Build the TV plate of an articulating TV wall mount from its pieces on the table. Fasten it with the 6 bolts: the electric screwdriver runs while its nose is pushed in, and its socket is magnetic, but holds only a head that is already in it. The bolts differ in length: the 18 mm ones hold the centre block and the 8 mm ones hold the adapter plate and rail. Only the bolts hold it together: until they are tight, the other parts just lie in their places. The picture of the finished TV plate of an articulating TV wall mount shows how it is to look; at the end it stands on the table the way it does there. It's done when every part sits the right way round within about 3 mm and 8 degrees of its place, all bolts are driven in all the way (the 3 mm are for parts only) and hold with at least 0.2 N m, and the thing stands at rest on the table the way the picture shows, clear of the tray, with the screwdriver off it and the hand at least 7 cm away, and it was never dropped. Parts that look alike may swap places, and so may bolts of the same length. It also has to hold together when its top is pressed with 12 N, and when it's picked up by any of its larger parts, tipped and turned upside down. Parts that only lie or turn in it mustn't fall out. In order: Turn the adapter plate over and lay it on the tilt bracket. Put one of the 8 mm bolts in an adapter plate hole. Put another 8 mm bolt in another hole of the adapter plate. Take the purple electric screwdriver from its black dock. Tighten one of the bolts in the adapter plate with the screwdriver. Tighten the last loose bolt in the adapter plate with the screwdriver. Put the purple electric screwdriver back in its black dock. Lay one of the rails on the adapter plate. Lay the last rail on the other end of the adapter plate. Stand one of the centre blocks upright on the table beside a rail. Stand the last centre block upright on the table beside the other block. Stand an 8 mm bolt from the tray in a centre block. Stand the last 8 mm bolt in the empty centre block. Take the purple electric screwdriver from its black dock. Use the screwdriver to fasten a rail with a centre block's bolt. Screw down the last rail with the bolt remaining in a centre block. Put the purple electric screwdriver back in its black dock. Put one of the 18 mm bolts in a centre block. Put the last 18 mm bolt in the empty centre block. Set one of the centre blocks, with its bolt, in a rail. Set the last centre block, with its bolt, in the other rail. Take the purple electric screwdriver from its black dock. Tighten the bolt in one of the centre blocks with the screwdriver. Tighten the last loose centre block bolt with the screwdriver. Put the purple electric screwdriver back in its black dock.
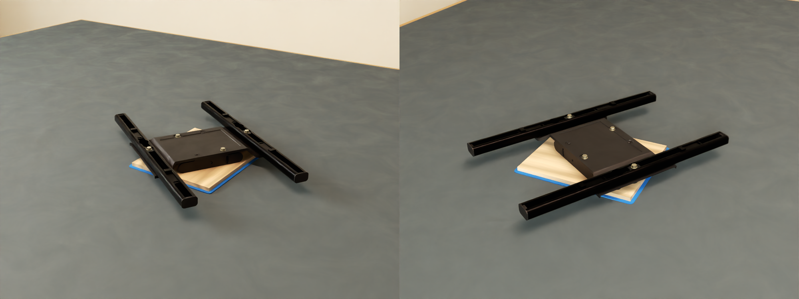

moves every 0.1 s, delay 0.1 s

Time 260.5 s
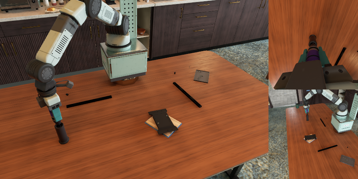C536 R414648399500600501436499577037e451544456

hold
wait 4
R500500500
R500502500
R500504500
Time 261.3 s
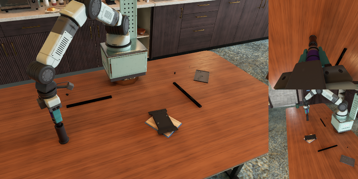C536 R414649399500600500436499577037e451545455

R500505500
R500505500
R500504500
R500504500
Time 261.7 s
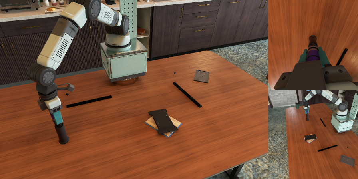C536 R414652399500600501436499577037e450546455

R500505501
R500499500
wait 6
R500500500500500500519
hold
hold
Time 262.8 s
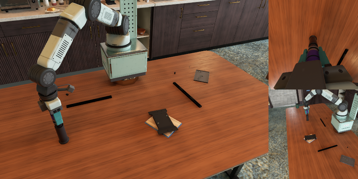C536 R414652398500600500436500577037e450547455

hold
hold
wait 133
R500499500
R500493500
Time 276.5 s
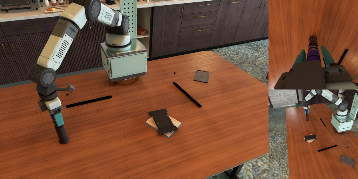C536 R414652398500600500436500577056e450547455

R500485500
R500474500
R501466500
R502460500
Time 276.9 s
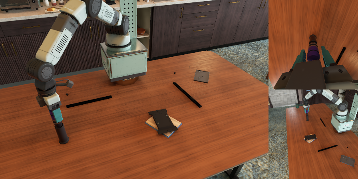C536 R414644398500600500436500577056e451544456

R506461502500501500503
R520475510500502500500
R535494520500504500495
R544507527500505499500
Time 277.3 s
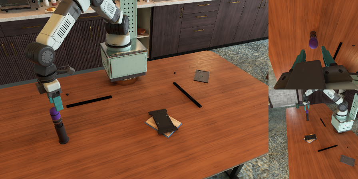C536 R420632401500600500437500578059e455535461

R544510530500505499489
R541509534500506500500
R537506538500506500497
R531503543500507500500
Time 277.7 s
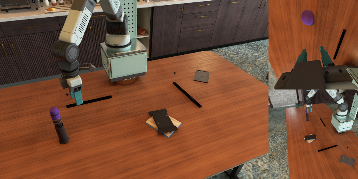C536 R437636414500600499444500583045e465525468

R526501546500507500497
R523502548501506500500
R521504549501506500500
R517510551501507499500
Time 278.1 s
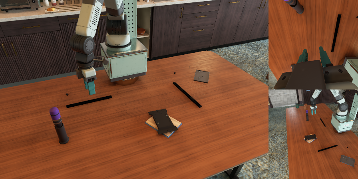C536 R448637434500600499452500588042e471516478

R511518549500506499496
R505527545500505500500
R501534540500504500500
R497540535501504500500
